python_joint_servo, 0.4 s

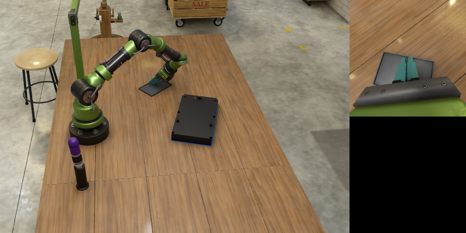R joints -28 56 7 76 -122 -86 -108, 314 355 781, -58 34 -74, 50 87 1, 6. Camera 143 -1389 1902, 13 78 -61, 99 -14 3
arm.servo_j([-0.494, 0.975, 0.123, 1.322, -2.135, -1.507, -1.893])
arm.gripper.move(0.006)

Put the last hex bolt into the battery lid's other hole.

arm.servo_j([-0.492, 0.959, 0.125, 1.325, -2.132, -1.520, -1.879])
arm.gripper.move(0.000)
